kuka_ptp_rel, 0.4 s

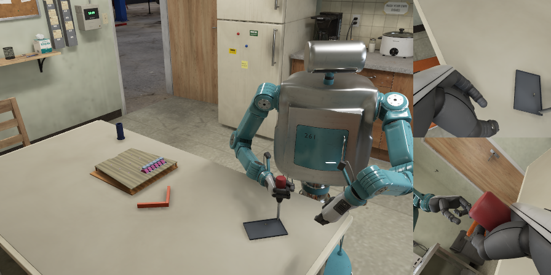R joints -12 27 -18 126 85 -20 28, 374 -56 151, 9 100 2, 99 -9 -9, 0, tips 34 65 102, 20 39 66, 5 39 65. L joints 65 13 -37 75 70 -99 34, 510 35 179, -66 -34 -68, -74 44 50, 14, tips 15 -26 124, 15 -68 125, 7 -44 74. Torso joints 268. Base. Camera 1505 21 899, -85 -32 -43, -34 94 -3

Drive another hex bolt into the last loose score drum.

R: PTP_REL {A1 6.49, A2 -2.17, A3 3.87, A4 -2.54, A5 -10.80, A6 -11.83, A7 26.98}
L: PTP_REL {A1 -0.01, A2 0.01, A3 0.00, A4 0.05, A5 0.00, A6 -0.01, A7 0.03}
L: GRIP(14.2)
